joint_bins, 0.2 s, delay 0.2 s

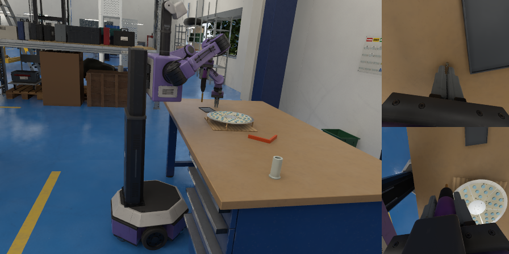R joints 127 0 81 89 -22 -94 15, 356 132 283, -4 9 -100, 99 12 -3, 35. L joints 117 32 16 74 -28 -57 93, 583 396 23, 3 6 -100, -93 36 -1, 6. Torso joints 686. Base. Camera -311 -1701 523, 30 91 -29, 95 -29 8

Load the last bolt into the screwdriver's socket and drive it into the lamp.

128 128 128 128 128 128 128 0 127 128 128 128 128 129 128 22 128 128 128 128
